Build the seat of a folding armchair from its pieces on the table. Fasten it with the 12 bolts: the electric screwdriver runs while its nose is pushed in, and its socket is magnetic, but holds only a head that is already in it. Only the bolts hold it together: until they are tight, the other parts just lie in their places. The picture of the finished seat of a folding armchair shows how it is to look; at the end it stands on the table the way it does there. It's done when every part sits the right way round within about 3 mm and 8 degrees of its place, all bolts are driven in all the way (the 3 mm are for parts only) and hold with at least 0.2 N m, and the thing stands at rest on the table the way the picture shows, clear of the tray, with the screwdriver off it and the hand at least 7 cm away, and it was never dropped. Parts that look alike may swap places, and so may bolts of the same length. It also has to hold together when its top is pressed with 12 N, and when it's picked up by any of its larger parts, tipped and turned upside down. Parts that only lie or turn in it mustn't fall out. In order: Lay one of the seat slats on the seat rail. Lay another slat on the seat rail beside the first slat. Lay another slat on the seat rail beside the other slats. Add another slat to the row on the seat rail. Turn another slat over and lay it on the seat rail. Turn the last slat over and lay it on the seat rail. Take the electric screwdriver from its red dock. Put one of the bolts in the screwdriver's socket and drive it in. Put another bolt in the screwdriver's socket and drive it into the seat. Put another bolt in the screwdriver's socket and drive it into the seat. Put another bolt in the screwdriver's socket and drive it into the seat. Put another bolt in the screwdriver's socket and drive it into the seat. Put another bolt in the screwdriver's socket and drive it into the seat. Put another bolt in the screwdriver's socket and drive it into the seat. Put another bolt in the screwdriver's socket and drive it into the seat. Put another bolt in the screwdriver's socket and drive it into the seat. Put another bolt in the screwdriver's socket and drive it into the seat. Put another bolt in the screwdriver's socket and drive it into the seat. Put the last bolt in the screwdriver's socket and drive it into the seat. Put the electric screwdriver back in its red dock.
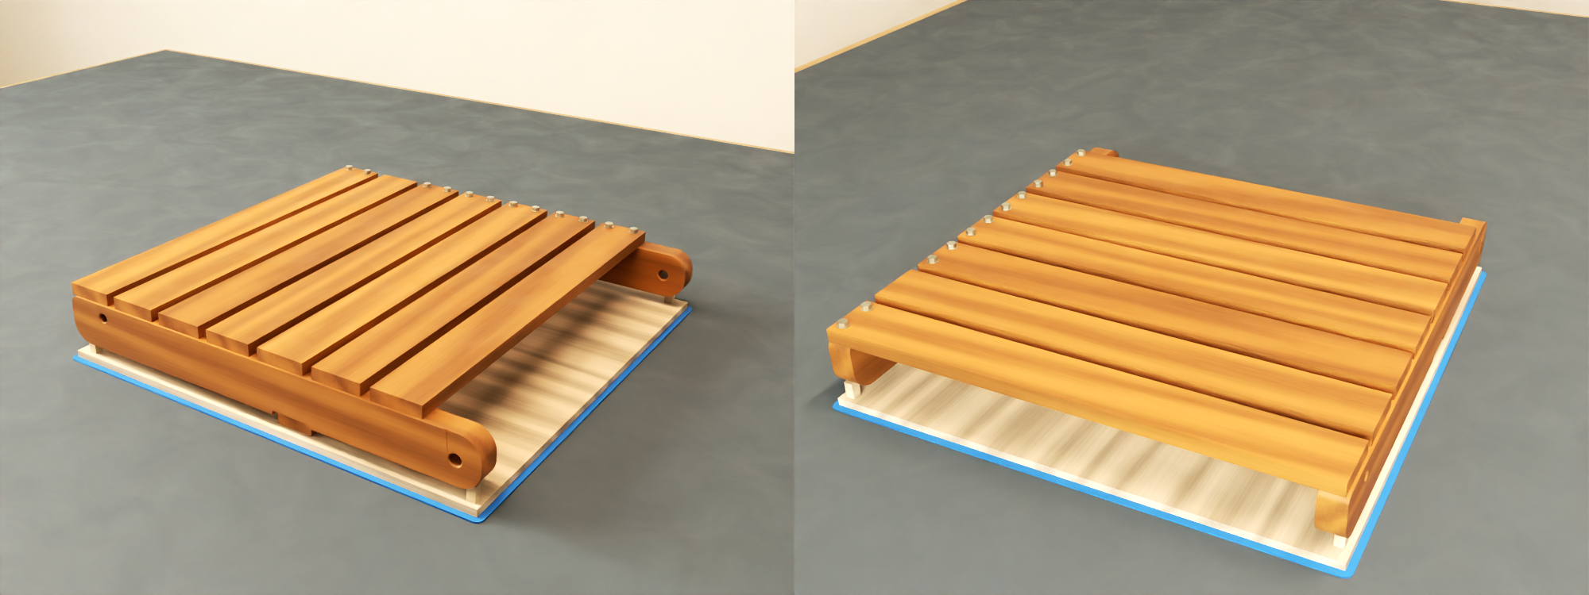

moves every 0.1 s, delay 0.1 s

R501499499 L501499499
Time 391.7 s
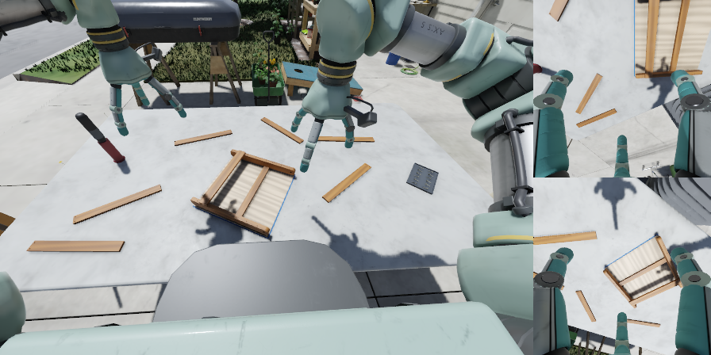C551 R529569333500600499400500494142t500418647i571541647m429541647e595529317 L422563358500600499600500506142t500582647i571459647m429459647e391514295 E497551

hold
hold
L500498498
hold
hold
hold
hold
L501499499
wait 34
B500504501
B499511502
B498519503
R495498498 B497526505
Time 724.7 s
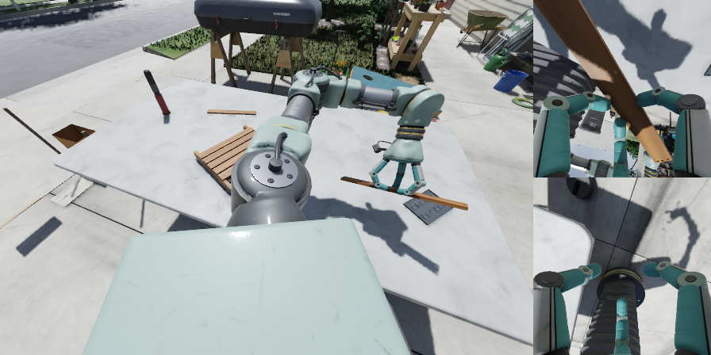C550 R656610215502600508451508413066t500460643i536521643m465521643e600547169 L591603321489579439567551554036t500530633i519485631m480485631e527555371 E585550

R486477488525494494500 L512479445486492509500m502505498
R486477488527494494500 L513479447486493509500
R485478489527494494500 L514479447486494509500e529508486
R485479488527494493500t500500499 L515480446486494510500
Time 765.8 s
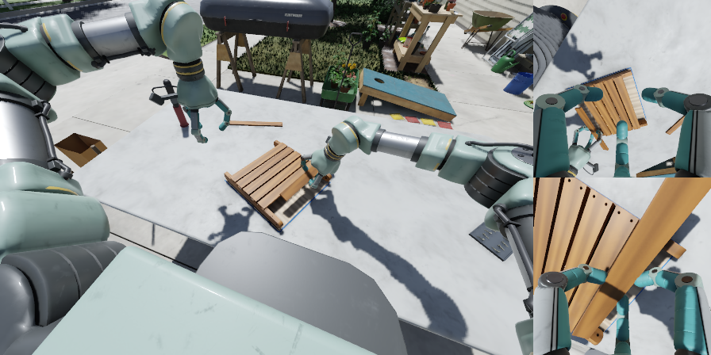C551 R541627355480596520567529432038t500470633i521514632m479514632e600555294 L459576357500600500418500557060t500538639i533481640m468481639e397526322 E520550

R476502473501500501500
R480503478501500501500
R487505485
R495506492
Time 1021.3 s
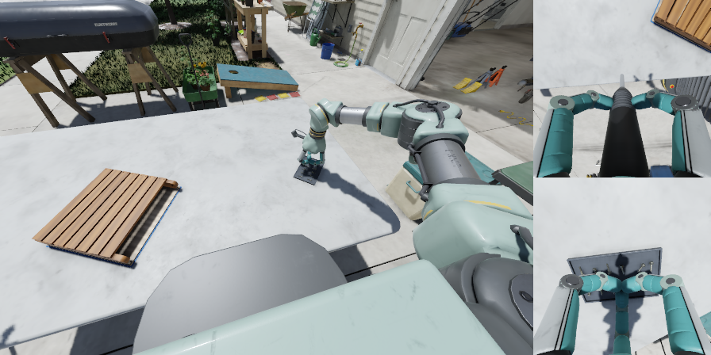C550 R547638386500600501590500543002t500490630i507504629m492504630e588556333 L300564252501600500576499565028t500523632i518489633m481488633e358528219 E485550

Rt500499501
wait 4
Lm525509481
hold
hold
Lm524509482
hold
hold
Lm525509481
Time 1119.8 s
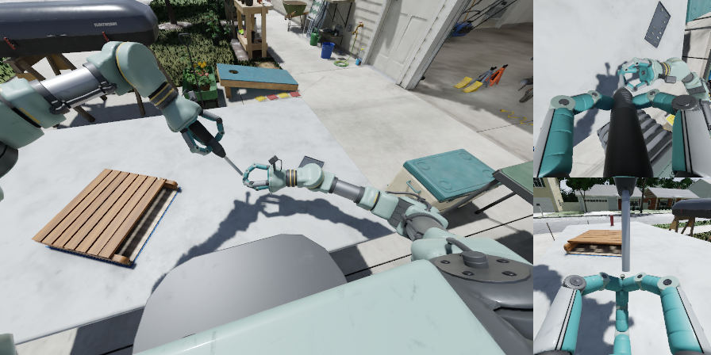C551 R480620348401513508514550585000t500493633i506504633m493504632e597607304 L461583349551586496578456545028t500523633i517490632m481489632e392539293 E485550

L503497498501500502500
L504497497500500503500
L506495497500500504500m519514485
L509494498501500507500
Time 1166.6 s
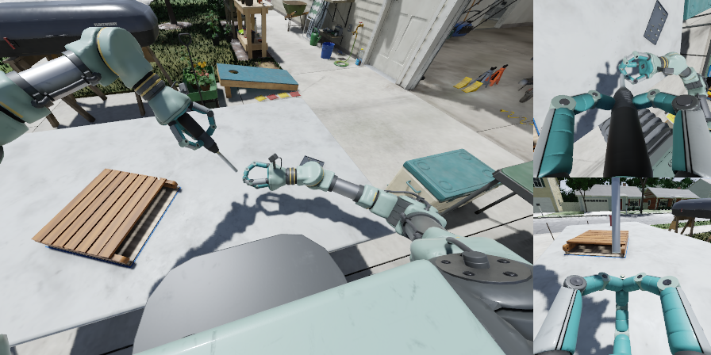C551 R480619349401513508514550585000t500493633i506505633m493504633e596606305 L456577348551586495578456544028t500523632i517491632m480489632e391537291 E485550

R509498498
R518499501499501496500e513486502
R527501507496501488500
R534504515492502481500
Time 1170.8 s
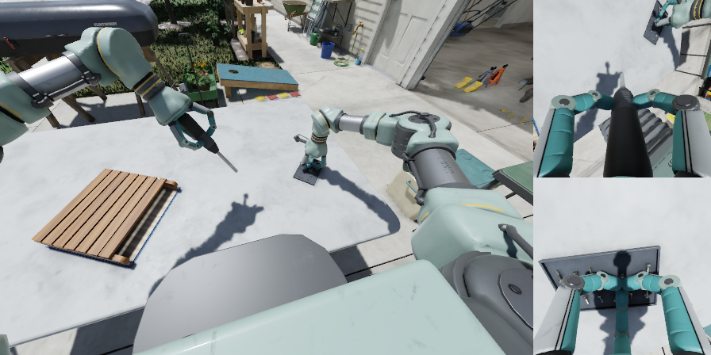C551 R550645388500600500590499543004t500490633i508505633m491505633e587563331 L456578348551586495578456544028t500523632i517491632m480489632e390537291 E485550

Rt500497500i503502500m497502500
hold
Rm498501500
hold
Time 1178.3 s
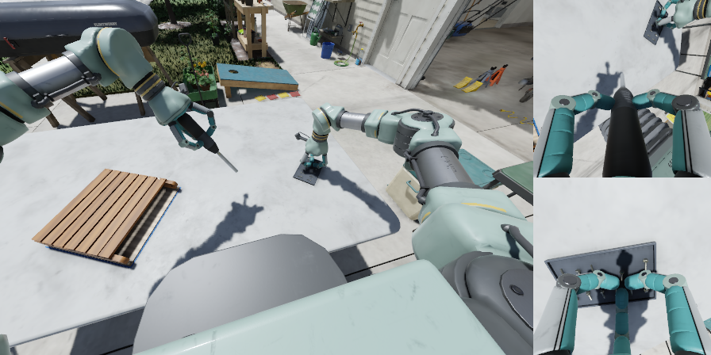C551 R550643387500600500592500538010t500487632i511506632m489506632e588561331 L456578348551586495578456544028t500523632i517490633m480489632e390537291 E485550

R499503498
R499502498
R500502499t500503500i497499500m502499500
R500501499t500505500i496498500m504498500
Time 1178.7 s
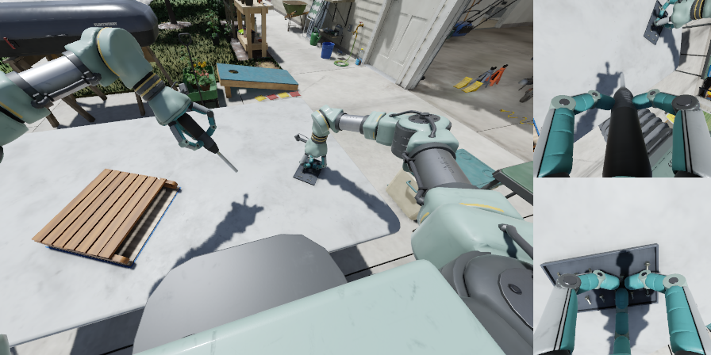C551 R550645387500600500593500538010t500487632i511506632m489506632e587563331 L456578348551586495578456544028t500523632i517490633m480489632e390537291 E485550

R500501499t500505500i496498500
Rt500505500i496497500m504498500
Rt500505500i496497500m504498500
Rt500499500i501500500m504498500
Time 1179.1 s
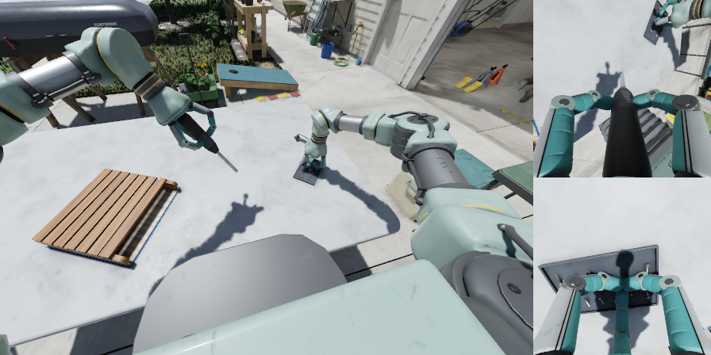C551 R550646388500600500593500538000t500493633i507505633m493504633e587563331 L456578348551586495578456544028t500523632i517490633m480489632e390537291 E485550

Rt500502498i497498497m502499497
R500499498t500503497i495497496m504497496
R500495498
R500492497
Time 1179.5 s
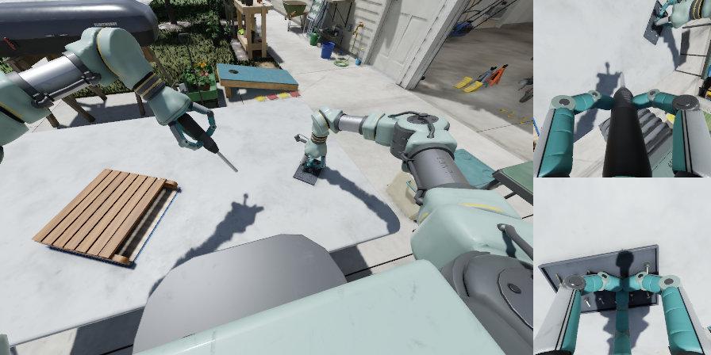C551 R550646388500600500593500538000t500492632i507504632m493504632e587563331 L456578348551586495578456544028t500523632i517490633m480489632e390537291 E485550

R500490498
R500489498
R500488499i496497497
R500486499
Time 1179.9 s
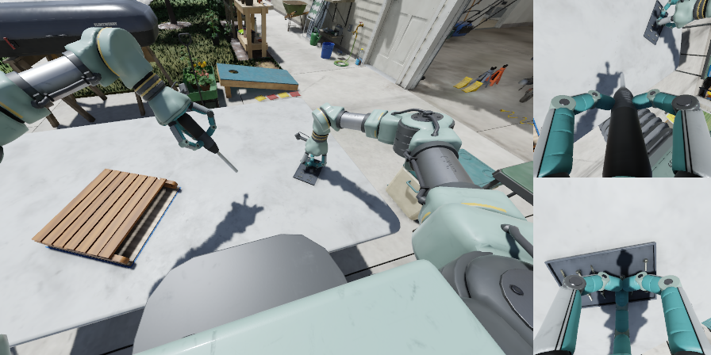C551 R550643387500600500593500538000t500493632i507504633m493504632e588562331 L456578348551586495578456544028t500523632i517490633m480489632e390537291 E485550

R500486499
R500489498t500504498 Li481511485
hold
hold
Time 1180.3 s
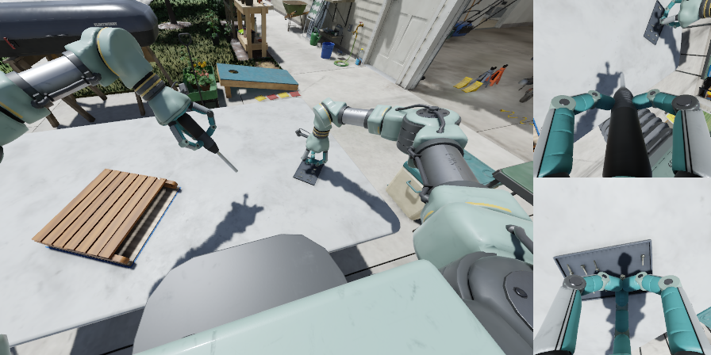C551 R550639387500600500593500538000t500493633i507505633m493504632e589559331 L456578348551586495578456544028t500523632i517490633m480489632e390537291 E485550

Ri496496497
hold
hold
Rm505498497
hold
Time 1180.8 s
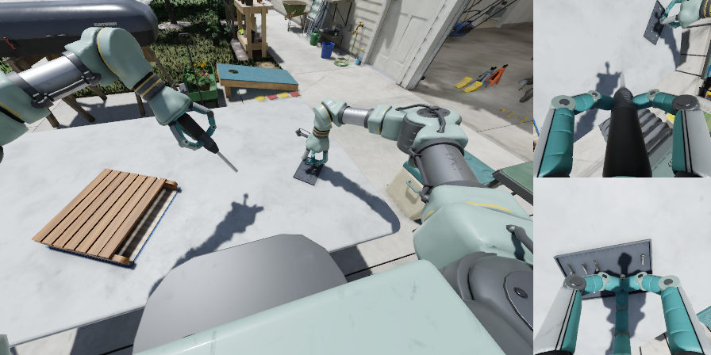C551 R551639387500600500593500538000t500493633i507505633m493504632e589559331 L456578348551586495578456544028t500523632i517490632m480489632e390537291 E485550

hold
hold
hold
hold
hold
hold
hold
Rt500504497
hold
hold
hold
hold
hold
hold
hold
hold
hold
hold
hold
Lm519511485
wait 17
Lt500485491
hold
hold
R500494499 L497495498
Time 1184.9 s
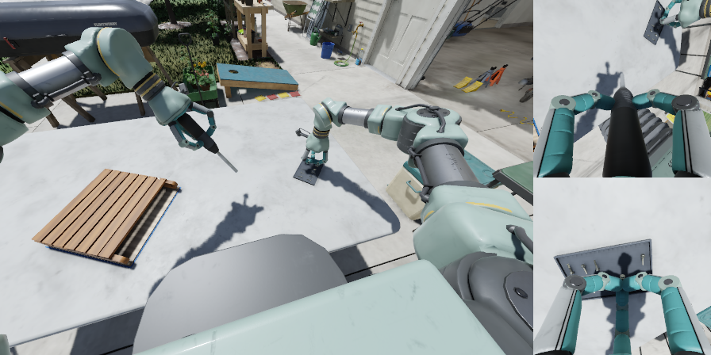C551 R550639387500600500593500538000t500493633i507505633m493504632e589559331 L456578348551586495578456544028t500523632i517490633m480489632e390537291 E485550

R499488499 L494490498
R494482496501499503500 L495492498
R486479490501497508500 L500499498
R476482484502494515500i497496497 L503504498
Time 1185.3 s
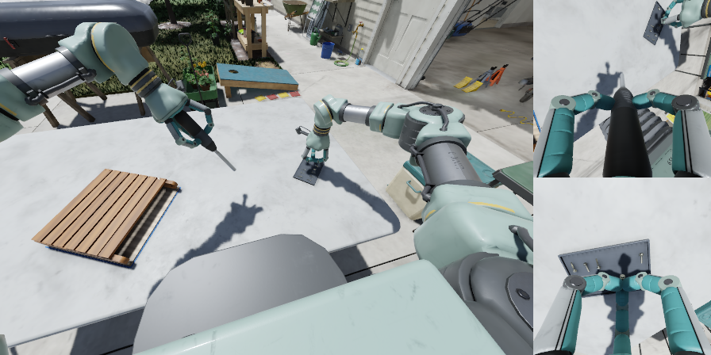C551 R550636388500600500593500538000t500493633i507505633m493504632e590557331 L455576348551586495578456544028t500523632i517490633m480489632e390536290 E485550

R467486480503492521500 L503503498
R463490477504491524500 L501500498500501500500
R462491476505491524500
R460491476505491524500
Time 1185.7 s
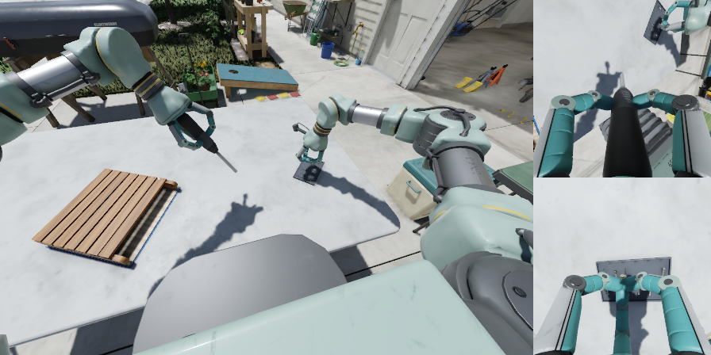C551 R538630381475597503586520547000t500493633i507504633m493504632e598559326 L456578348551586495578456544028t500523632i517490633m480489632e390537291 E485550

R458492476506491524500
R457493477507491525500
R457493476508492525500
R457493475508492525500
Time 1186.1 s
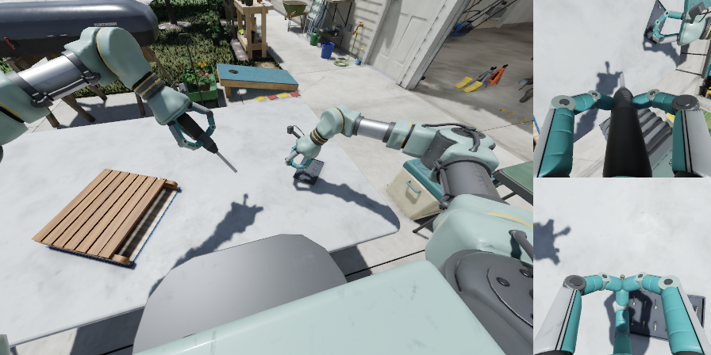C551 R522627373446584505570541559000t500493633i507504633m494504632e604566321 L456578348551586495578456543028t500523632i517490633m480489632e390537291 E485550

R458493474509493524500i495497497
R459493474510493524500
R459493475510494524500
R458494475510495525500
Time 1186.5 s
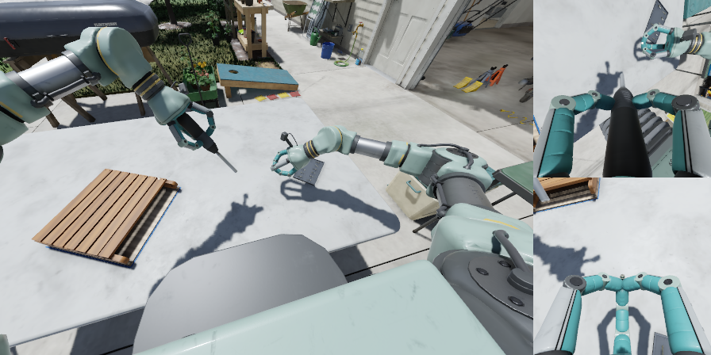C551 R505625363422562507548552570000t500493633i506505633m494504632e606577317 L456577348551586495578456544028t500523632i517490633m480489632e390537291 E485550

R458494474511496525500
R459494475511496524500
R461493477511497522500
R468494482509498518500
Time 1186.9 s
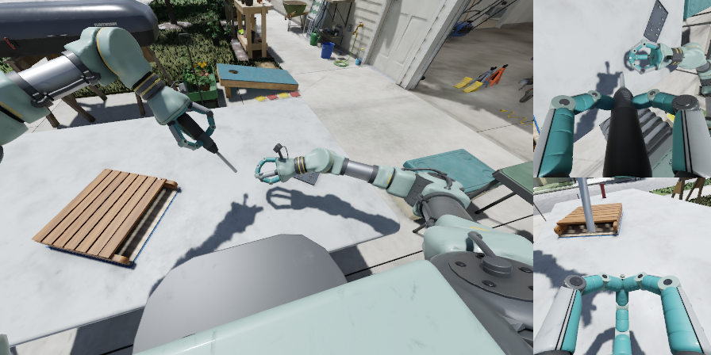C551 R490622355408537508529554579000t500493633i506505633m494504632e602593311 L456578348551586495578456544028t500523632i517490633m480489632e390537291 E485550

R477495487507500513500i496496496
R488496493504500508500
R495498496
hold
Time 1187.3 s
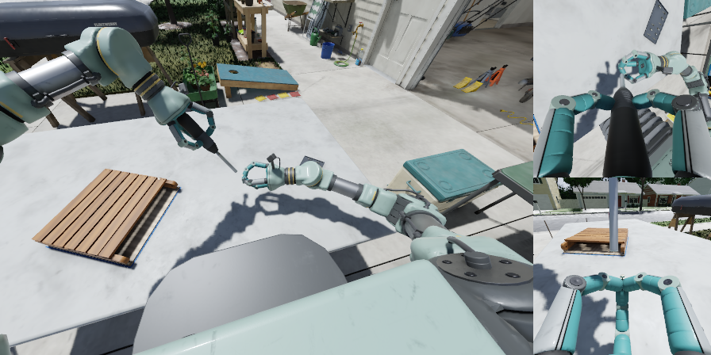C551 R479620349401515509515550585000t500493633i506505633m494504632e596606305 L456578348551586495578456544028t500523632i517490633m480489632e391537291 E485550

hold
hold
hold
hold
hold
hold
hold
hold
hold
hold
hold
hold
hold
hold
hold
hold
hold
hold
Lm520511485
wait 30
L501499500
L502502504
L504505506
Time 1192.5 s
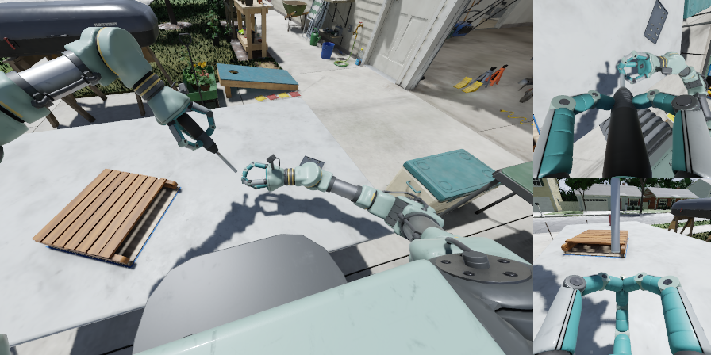C551 R479620349401514509514550585000t500493633i506505633m494504632e595607305 L456578348551586495578456544028t500523632i517490633m480489632e391537291 E485550

L505506504
L505506501
L504505499
L503504498
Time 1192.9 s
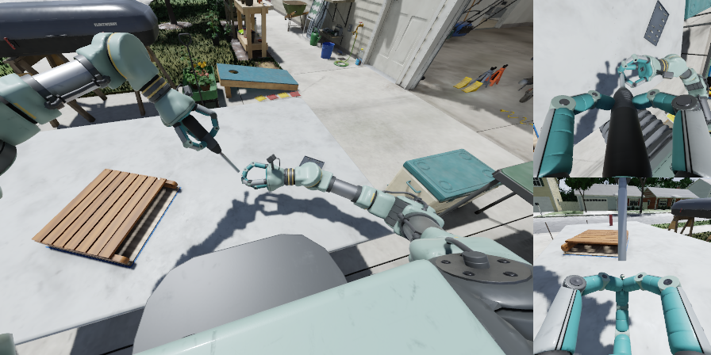C551 R479620349401514509514550585000t500493633i506505633m494504632e595607305 L457580350551586494578456544028t500523632i517490633m480489632e393538293 E485550

L502502498500500501500
L501501499
L501500499500500501500
L502499498501500501500
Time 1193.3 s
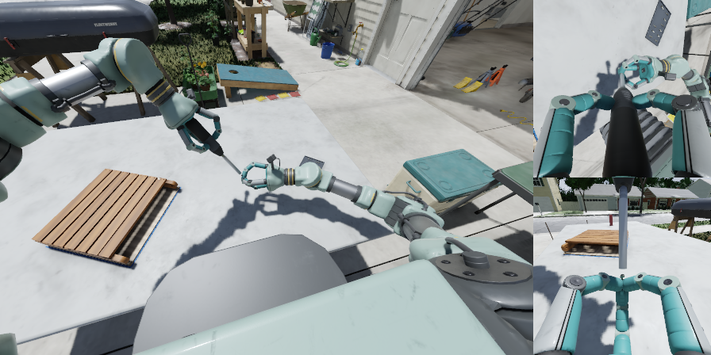C551 R479620349401514509514550585000t500493633i506505633m494504632e595607305 L458582350551586494579457544028t500523632i517490633m480489632e393539293 E485550

L503498498501500502500
L503497497
L503497498
L503497498500499502500
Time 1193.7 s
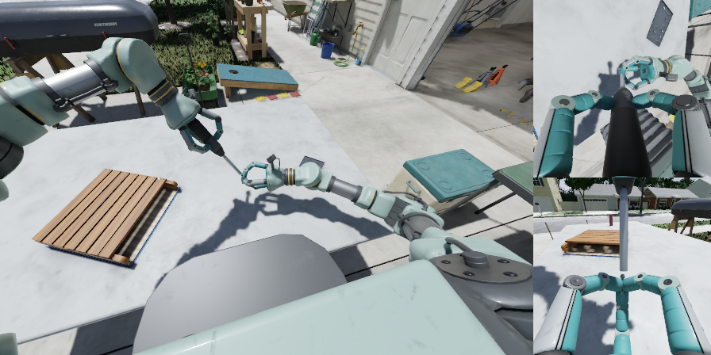C551 R479620349401514509514550585000t500493633i506505633m494504632e595607305 L459583350549587495580458543028t500523632i517490633m480489632e394539294 E485550

R499498499 L505496498500500503500
L507495497500500505500
L510493497501500508500
L513492497501500510500
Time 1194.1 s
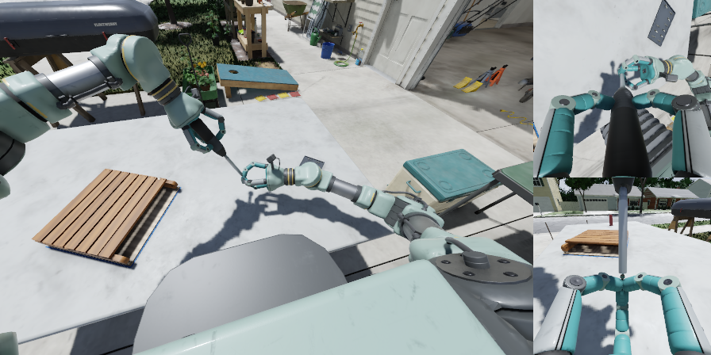C551 R479620349401514509514550585000t500493633i506505633m494504632e595607305 L461582350547588495581460544028t500523632i517490633m480489632e396537295 E485550

L515492497501500512500
L515492497501500513500
L516493497502500513500
L516493497502500512500
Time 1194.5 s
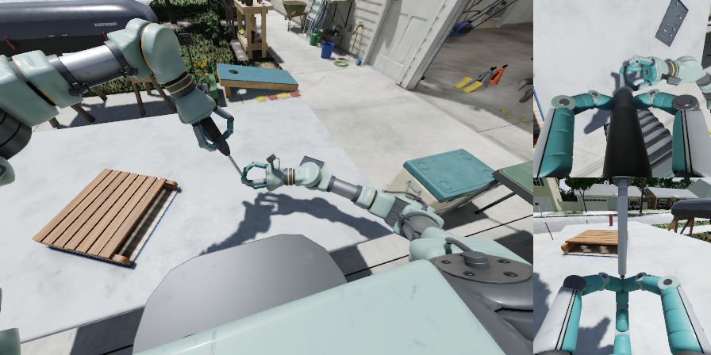C551 R479620349401514509514550585000t500493633i506505633m494504632e595607305 L466580349532595496586473543028t500523632i517490633m480489632e403530298 E485550

L514495497502500512500
L512496497501500510500
L508497498500500507500
L505497498500500504500
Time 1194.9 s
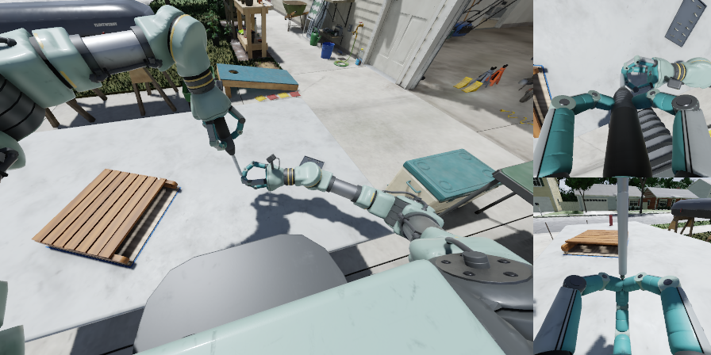C551 R478620349401514509514550585000t500493633i506505633m494504632e595607305 L471579349517599498589486543028t500523632i517490633m480489632e412524300 E485550

hold
hold
hold
hold
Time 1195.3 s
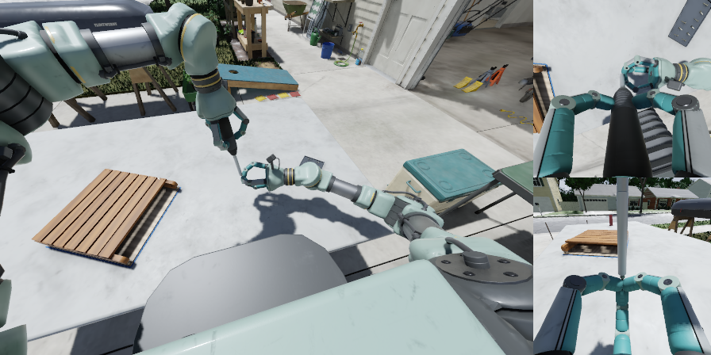C551 R478620349401514509514550585000t500493633i506505633m494504632e595607305 L473579349513599498590489543028t500523632i517490633m480489632e415522301 E485550

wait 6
L500498499
hold
hold
hold
L499498498
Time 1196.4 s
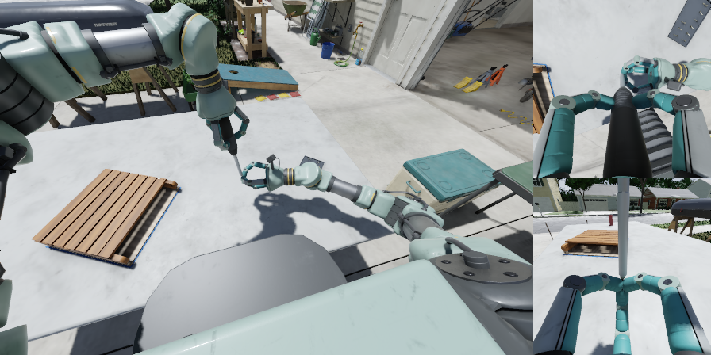C551 R478620349401514509514550585000t500493633i506505633m494504632e595607305 L473579349513599498590489543028t500523632i517490633m480489632e415522301 E485550

hold
hold
hold
hold
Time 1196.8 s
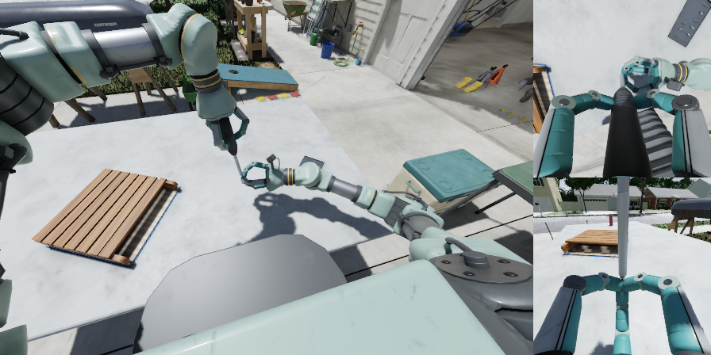C551 R479620349401514509514550585000t500493633i506505633m494504632e595607305 L473579349513599498590489543028t500523632i517490633m480489632e415522301 E485550

hold
hold
L499496499
L498495499
L496493498500500499500
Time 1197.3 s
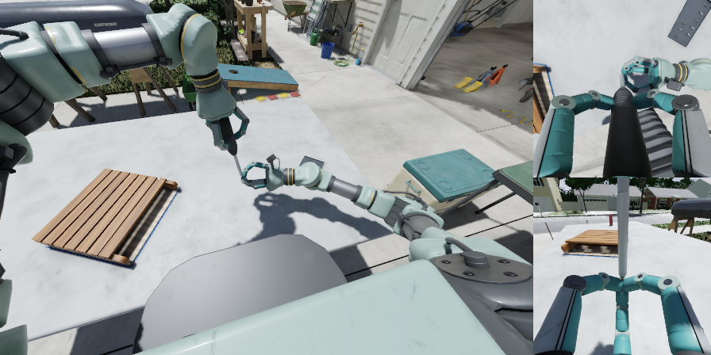C551 R478620349401514509514550585000t500493633i506505633m494504632e595607305 L473579349513599498590489543028t500523632i517490633m480489632e415522301 E485550

L491493497500500495500
L483493497500500489500
L476496496499500485500
L471497497498500483500
